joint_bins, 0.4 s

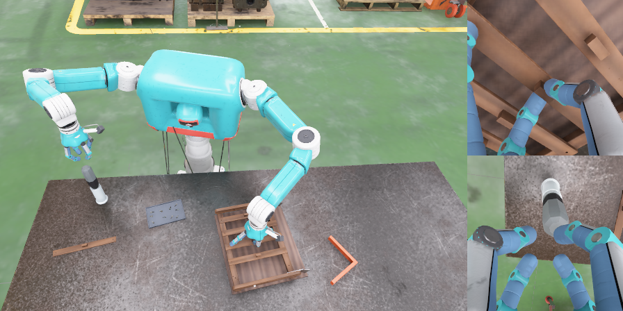R joints 91 72 -60 104 107 -103 77, 443 -293 271, 0 0 -100, 92 -39 1, 26, tips 0 -20 123, 20 0 123, 0 20 123, -20 0 123. L joints 80 61 -84 78 -83 75 56, 546 351 54, 0 0 -100, 92 39 0, 2, tips 0 8 123, 75 0 122, 0 -7 123, -85 0 118. Torso joints 359. Base. Camera 1057 310 1105, -65 -7 -76, -16 99 4

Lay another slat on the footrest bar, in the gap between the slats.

128 128 128 128 128 128 128 54 128 128 128 128 128 128 128 128 128 128 128 128 126 127 128 126 127 127 127 0 128 128 128 128 128 128 128 128 128 128 128 128 128 128 128 128
